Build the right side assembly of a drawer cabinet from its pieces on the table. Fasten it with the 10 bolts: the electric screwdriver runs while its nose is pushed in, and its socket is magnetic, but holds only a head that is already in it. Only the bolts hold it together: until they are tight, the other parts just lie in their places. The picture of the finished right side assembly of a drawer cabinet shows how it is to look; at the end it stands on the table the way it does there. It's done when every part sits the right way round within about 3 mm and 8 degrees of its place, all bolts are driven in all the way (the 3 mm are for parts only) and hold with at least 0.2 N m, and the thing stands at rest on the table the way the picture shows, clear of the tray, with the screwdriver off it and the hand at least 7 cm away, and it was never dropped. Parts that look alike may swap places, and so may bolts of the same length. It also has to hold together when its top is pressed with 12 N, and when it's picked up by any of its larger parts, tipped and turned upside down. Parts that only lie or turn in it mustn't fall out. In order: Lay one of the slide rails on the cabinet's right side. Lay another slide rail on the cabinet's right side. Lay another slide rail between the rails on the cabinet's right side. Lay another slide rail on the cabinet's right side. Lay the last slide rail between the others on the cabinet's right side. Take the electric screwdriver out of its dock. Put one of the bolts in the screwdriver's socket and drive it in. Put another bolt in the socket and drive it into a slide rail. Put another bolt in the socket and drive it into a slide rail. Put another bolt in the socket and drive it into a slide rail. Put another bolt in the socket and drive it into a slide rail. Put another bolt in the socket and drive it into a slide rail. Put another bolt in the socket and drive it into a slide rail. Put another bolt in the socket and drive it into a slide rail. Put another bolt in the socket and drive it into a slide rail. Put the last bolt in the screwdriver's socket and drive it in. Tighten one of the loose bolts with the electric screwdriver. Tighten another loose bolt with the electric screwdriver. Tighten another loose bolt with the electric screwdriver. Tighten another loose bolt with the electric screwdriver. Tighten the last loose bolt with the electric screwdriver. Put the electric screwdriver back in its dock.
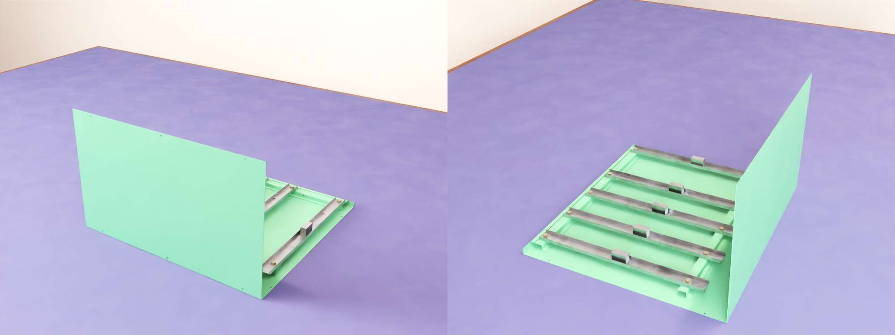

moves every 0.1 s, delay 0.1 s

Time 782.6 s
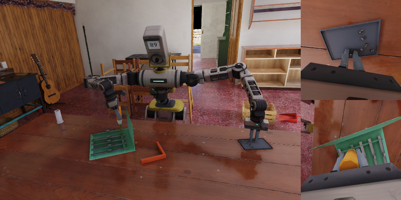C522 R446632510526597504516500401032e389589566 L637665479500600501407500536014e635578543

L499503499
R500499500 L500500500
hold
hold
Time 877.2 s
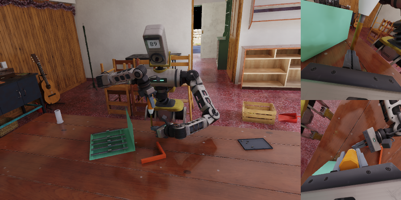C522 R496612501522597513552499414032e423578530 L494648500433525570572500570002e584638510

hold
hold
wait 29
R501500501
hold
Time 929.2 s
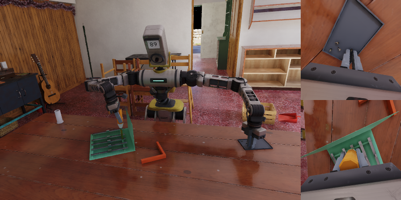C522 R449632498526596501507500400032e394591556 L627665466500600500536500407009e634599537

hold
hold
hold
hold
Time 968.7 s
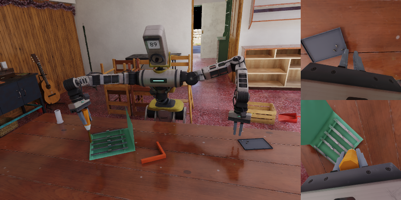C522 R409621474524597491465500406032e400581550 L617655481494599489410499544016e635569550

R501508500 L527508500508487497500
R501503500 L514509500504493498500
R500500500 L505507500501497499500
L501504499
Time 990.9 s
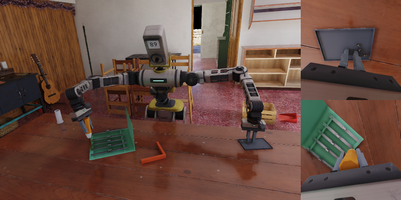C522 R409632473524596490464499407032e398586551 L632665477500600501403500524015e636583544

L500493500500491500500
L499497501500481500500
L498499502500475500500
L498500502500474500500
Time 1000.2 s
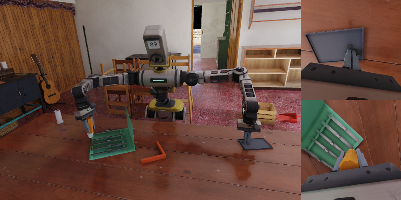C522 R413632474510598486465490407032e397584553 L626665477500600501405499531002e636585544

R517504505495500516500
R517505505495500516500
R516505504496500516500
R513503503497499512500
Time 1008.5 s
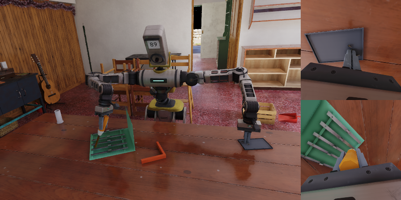C522 R426632478483596478470474408032e398581552 L626665477500600501405499531002e636585544

L479484503497505501500
R500496500 L464485503493511503500
R501491500 L453488504490517505500
R507485494500498499500 L447491504488521507500
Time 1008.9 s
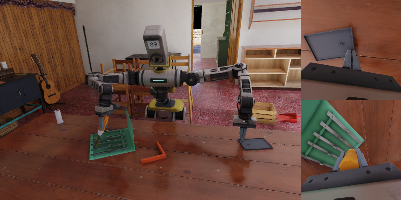C522 R426632478483596478470474408032e398580552 L615658478497600493409500542002e635575546

R515482484500495498500 L445493505488523509500
R524482475501493497500 L445494505488524510500
R532484471502490496500 L445495505489524511500
R536486471502488496500 L444495505490524512500
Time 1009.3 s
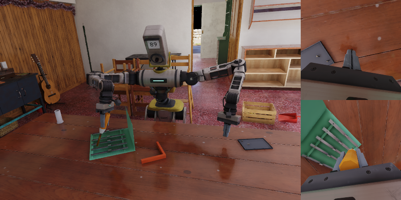C522 R432625472487597478475476406032e403578546 L594655480483597481426500567002e635573549

R538486472502488495500 L444496506491524513500
R539485476502488495500 L444496507491524514500
R542485479502488495500 L444495509493524515500
R544485484502488496500 L444495509494523515500
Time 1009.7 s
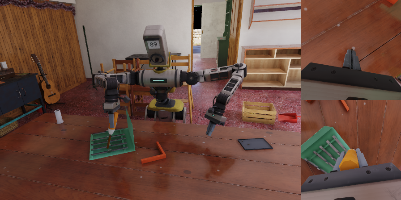C522 R448620460498598481491481402032e417577534 L570653483458588479454499589002e637581547

R545486490503488496500 L444496510496523515500
R546485498503488496500 L444496510497524516500
R546485508503488495500 L444496510498524516500
R542486518503489496500 L445496511500524516500
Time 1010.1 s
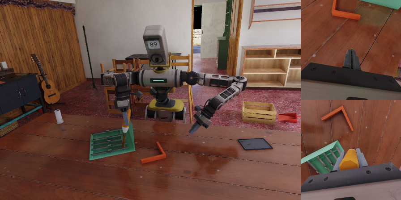C522 R468614456507599486508486401032e433575527 L546652487434574493488499599002e635602540

R538487526504489496500 L446495512501523515500
R533489533504488496500 L446495512502523515500
R528490540505488496500 L447496512504523515500
R522492544505489496500e486496506 L449496513505523515500
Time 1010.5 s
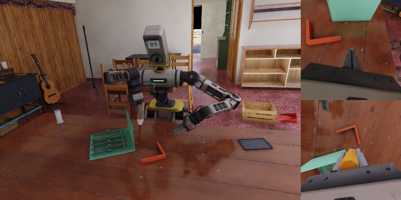C522 R486608468516599495526490404032e434573527 L520649493420554524528499596002e615631525

R517494546505489497500 L451496513506523514500
R513495547505488497500 L456497511507523513500
R510497546506488497500 L464497510508522512500
R507499542505490497500 L475497508507518509500
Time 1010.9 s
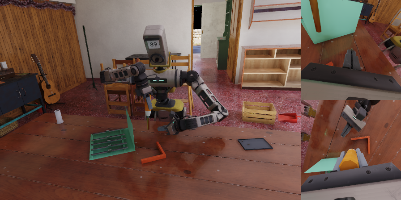C522 R494606485520598503540495409032e429572529 L502648497423536552556500583002e597639517

R504500536504492498500 L486498505505512506500
R502502525503495499500 L493499503503506503500
R501504512 L497500501501502501500
R501504504501499500500
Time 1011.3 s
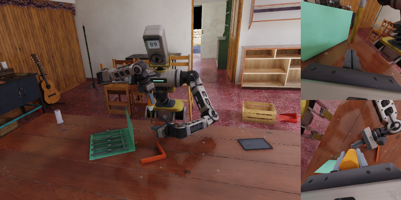C522 R496607500522597511551498414032e425573531 L494647500432524569571500570002e583641512

R500502501 L500500500
hold
hold
hold
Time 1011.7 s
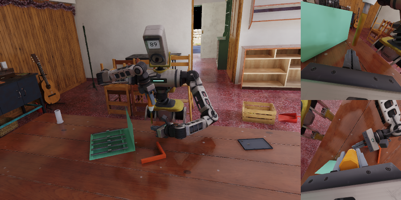C522 R496608501522597512552499414032e424574531 L494647500432524570572500570002e583641512

hold
R500499500
L500500500500501500500
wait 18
R500500500
R500501500
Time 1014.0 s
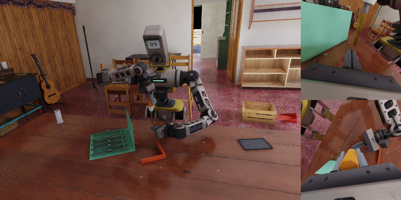C522 R496608501522597512552499414032e424574531 L494647500433524570572500569002e582641512

R499502500
hold
R500500500
R500501500
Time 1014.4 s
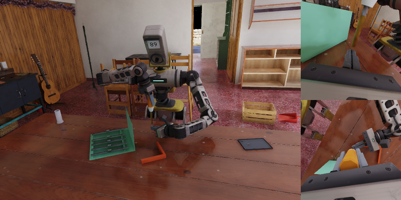C522 R496609501522597512552499414032e424575531 L494647500433524570572500569002e582641512

hold
R500501500
R500501500
R500501500
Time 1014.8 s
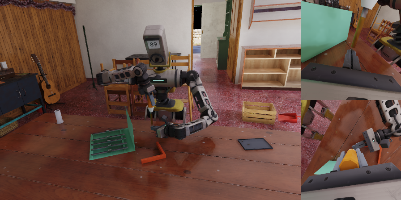C522 R496610501522597512552499414032e424575531 L494647500433524570572500569002e582641512

R499501500
R499501500
R500501500
R500501500
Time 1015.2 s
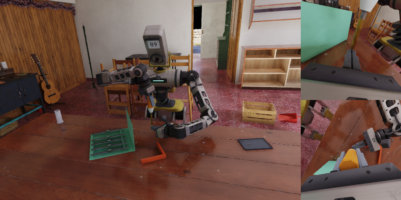C522 R496611501522597512552499414032e424576531 L494647500433524570572500569002e582641512

R500502500
hold
R499501500
hold
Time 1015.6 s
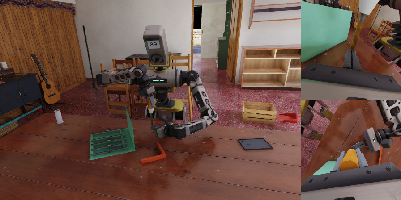C522 R496611501522597512552499414032e424576531 L494647500433524570572500569002e582641512

R500501500
R500501500500500500500 L500499500
R500502500
hold
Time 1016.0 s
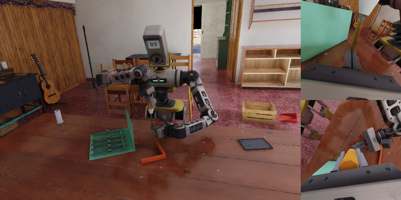C522 R496612501522597512552499414032e423576531 L494647500433524570572500569002e582641512

R500499500 L500499500500500500500
hold
hold
hold
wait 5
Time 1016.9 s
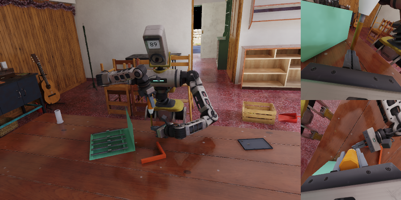C522 R496612501522597512552499414032e423576531 L494647500433524570572500569002e582641511

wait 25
R499500500
hold
R498500500
R499500500
hold
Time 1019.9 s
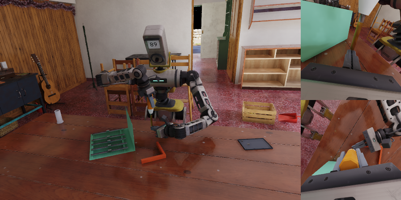C522 R495612501523596512552499414032e423577531 L494647500433525570572500569002e582641511

hold
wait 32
R500502500
R501505500
R501506500
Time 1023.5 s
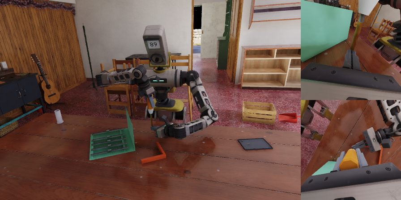C522 R495612501523596513552499414032e423577531 L494648500433525570572500569002e582641512

R500506500
R500505500
hold
hold
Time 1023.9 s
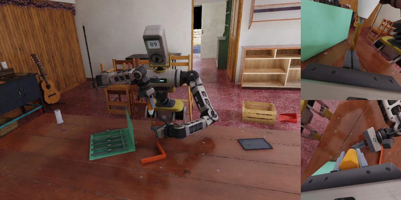C522 R496614501523597513552499414032e423577531 L494648500433525570572500569002e582641512

R501502500
R501499499
R500496499
R500496500
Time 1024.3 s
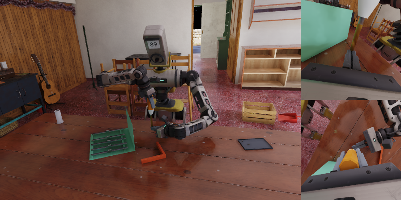C522 R496613501522597513552500414032e423577531 L494647500433525570572500569002e582640511

hold
hold
hold
hold
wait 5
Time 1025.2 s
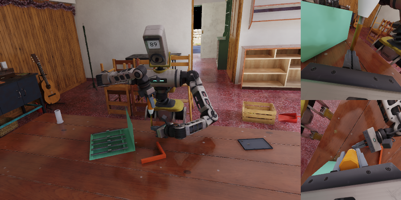C522 R496613501522597513552499414032e423577531 L494647500433524570572500569002e582641511

hold
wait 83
L500501500500500500514
L500501500500500500512
hold
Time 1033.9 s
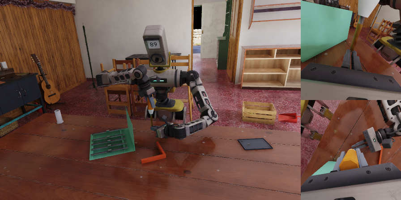C522 R496613501522597512552499414032e423577531 L494647500433524570572500569016e582641511

hold
R500497500 L501499500
R500493500 L503498497
R500487500 L506498494499500499500
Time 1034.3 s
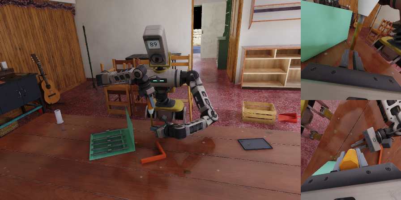C522 R496611501522597512552499414032e423576531 L494647499433524570572500569014e582640511

R499476500500501500500 L509500494496500496500
R497466499500503500500 L512502496491500492500
R493457498500505500500 L521504496485500485500
R488455496500506500500 L532506492479499479495
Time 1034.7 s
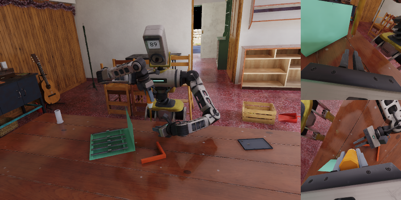C522 R494598500523597512548499412032e425569532 L500648497437541566572499569014e587636509

R482456493500507500500e500474512 L540506489476494475500
R476461491500507500500e497472516 L544506487476487473500
R468468489500507500500e493474518 L546506486478478471500
R461478487500508500500e489480519 L547505486481470469500
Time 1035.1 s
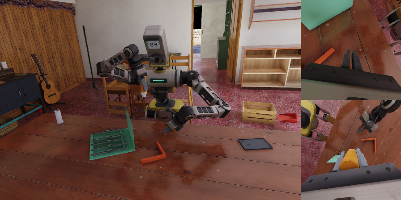C522 R484582497524597510539500408032e424558538 L519651492453582534557499582007e604624510

R458493486500508500500e485490516 L548504486485466467500
R458507485500507500500 L550504488489464467500
R461520486500507501500 L550503490494463471500
R466530488500508501500 L548502492499463478500
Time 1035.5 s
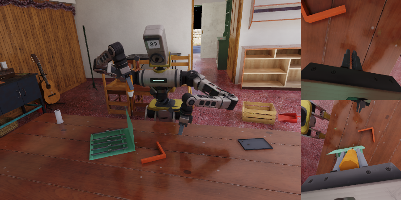C522 R468582491525597507529500404032e419557542 L537652487484599503514499599007e610616511

R473536490500508500500 L546501493501464487500
R479541492500507500500 L544501493501464495500
R484544495500507500500 L544501494501463499500
R488546496500507500500 L543502494501463500500
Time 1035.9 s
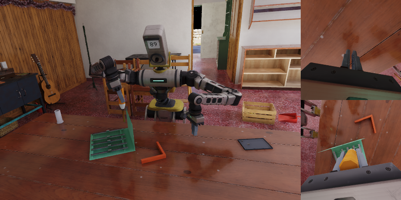C522 R457599487525597504518500402032e410565545 L557653484500600500460500592007e618612516

R491545497500507500500 L543502494501464500500
R494543498500506501500 L543501493500464500500
R497536499500505500500 L543502493500464500500
R499528500 L543502494500464499500
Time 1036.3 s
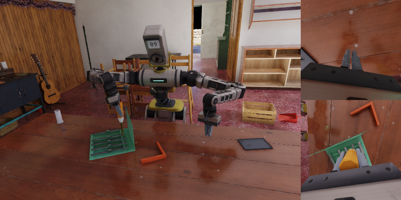C522 R453620486526597502508499400032e403575547 L578654480499600501414499552007e630604530

R499518500500501500500 L543503494500464499500
R500510500 L542503494500464500500
R500504500 L543503494500464500500
R500501500 L543503493500464500500
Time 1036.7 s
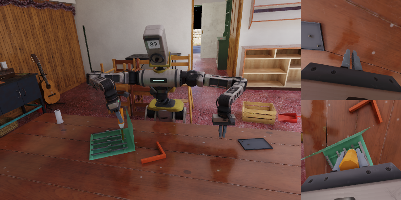C522 R453626486526597501507499400032e402578547 L596655478499600501400499500007e635597538

L542505493500464500500
L542506494500464500500
L542507495500465499500
L539508494500468499500
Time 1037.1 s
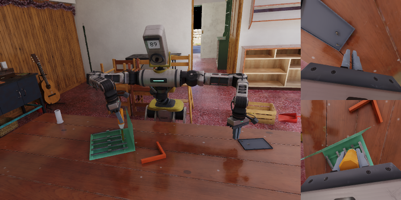C522 R453626486526597501507499400032e402578547 L612657475499600501411499454007e636594542

L531510495500477499500
L522511496499486500500
L511510498499494500500
L503507500
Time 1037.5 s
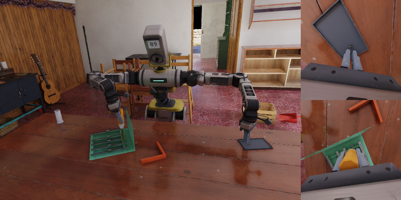C522 R453626486526597501507499400032e402578547 L624661473499600500430499429007e636593543

L500504501
hold
L500501500
hold
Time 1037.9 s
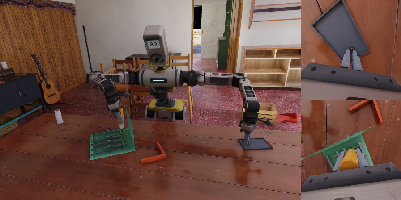C522 R453626486526597501507499400032e402578547 L624663473499600500430499429007e636593543

hold
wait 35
R500502500
R499506499
R499508499
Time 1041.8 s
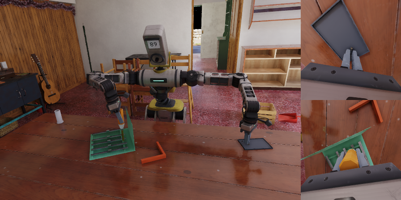C522 R453628486526597501507500400032e402579547 L624663473499600500430499429007e636593543

R499506499
R500503500
R500501500
R500500501
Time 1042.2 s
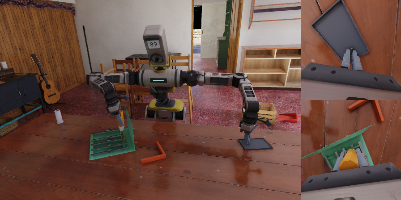C522 R453630486526597501507499400032e402580547 L624663473499600500430499429007e636593543

R499499502
R499499503
R499499503
R499499503
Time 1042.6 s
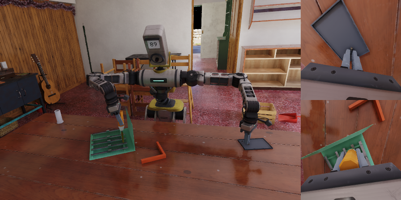C522 R453630487526597501507499400032e401580548 L624663473499600500430499429007e636593543

R499499503
hold
hold
R500498499
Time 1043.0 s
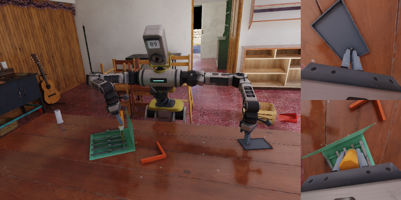C522 R452630487526597501507499400032e401580549 L624663473499600500430499429007e636593543

R501497498
R502493497
R503489497
R502490498
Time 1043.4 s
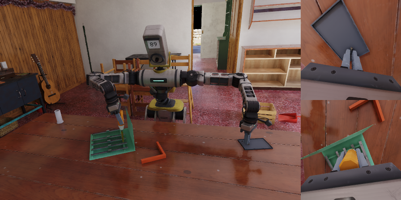C522 R453627486526597501507500400032e402579548 L624663473499600500430499429007e636593543

R501494499
hold
hold
hold
hold
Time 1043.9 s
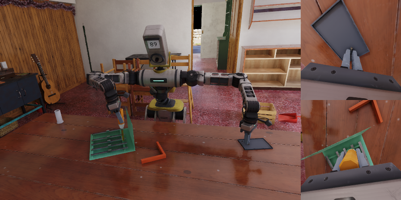C522 R453626486526597501507499400032e402578547 L624663473499600500430499429007e636593543

hold
hold
hold
hold
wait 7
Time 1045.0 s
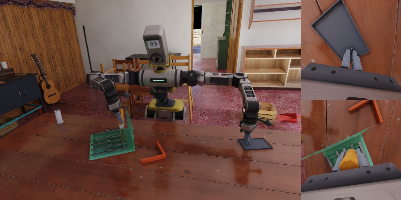C522 R453626486526597501507499400032e402578547 L624663473499600500430499429007e636593543

hold
hold
hold
hold
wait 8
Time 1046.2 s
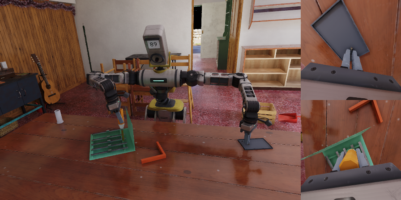C522 R453626486526597501507499400032e402578547 L624663473499600500430499429007e636593543

hold
hold
hold
hold
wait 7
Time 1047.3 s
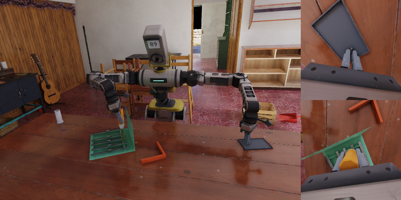C522 R453626486526597501507499400032e402578547 L624663473499600500430499429007e636593543

hold
hold
hold
hold
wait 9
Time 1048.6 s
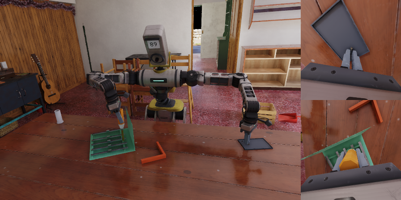C522 R453626486526597501507499400032e402578547 L624663473499600500430499429007e636593543

hold
R499500500
R499502500
R499504500
R500505500
